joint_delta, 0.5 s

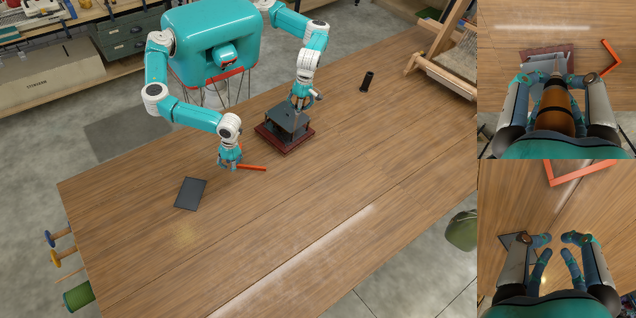R joints 80 45 -68 67 -93 89 -131, 581 -255 888, 0 0 -100, 98 -19 0, 24, tips 0 -19 123, 18 0 123, 0 19 123, -19 0 123. L joints 94 28 -61 64 -92 101 11, 555 84 1004, 2 -2 -100, 73 -69 3, 28, tips 0 21 122, 22 0 122, 0 -21 121, -19 0 121. Torso joints 389. Base. Camera 1206 -613 1845, -52 33 -79, 53 85 0

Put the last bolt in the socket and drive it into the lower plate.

R511504503501505509500501i500500500m500500500r500500500 L549519415494577457494485t500478487i469504481m502530481r528504483 T489 B500500500
